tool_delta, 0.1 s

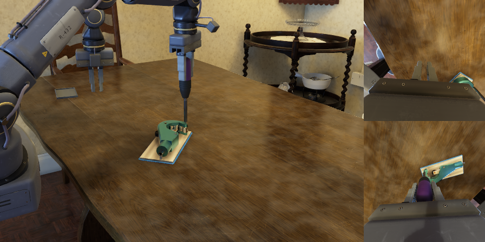R 15 320 1164, 2 100 0, -46 1 -89, 35. L -263 387 1248, 0 100 -1, 98 0 22, 13. Base. Camera 511, 0 37 93, 100 -1 0

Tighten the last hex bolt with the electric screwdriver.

R501500505501501500465 L500500500
